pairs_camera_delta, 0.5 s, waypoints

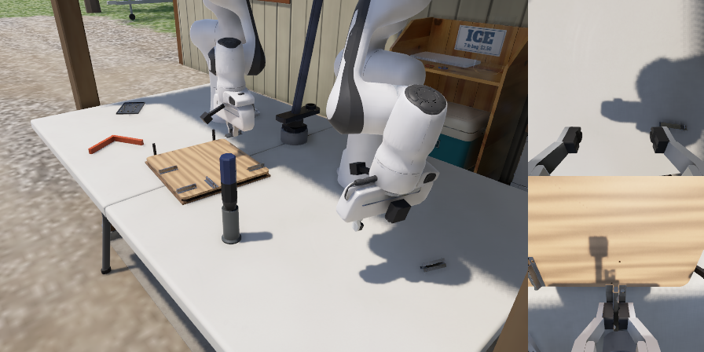R -100 -146 1278, 0 87 49, -56 -40 73, 5. L 229 91 809, -12 78 62, 90 -17 39, 72. Camera 587, 0 -88 -48

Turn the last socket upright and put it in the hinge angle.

R: position x=-1 y=+7 z=+4 grip=-5 | L: position x=+144 y=+65 z=+26 rotation rx=-9.8 ry=+9.8 rz=-1.8
